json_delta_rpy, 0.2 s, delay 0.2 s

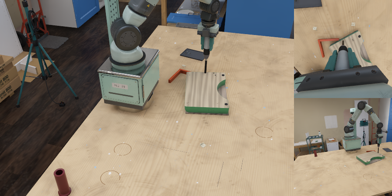R 299 289 956, 0 3 -100, 100 -10 0, 32. Camera 557 -1236 1749, -30 76 -58, 94 34 -5

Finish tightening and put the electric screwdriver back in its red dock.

{"arm": {"grip": 0.00}}
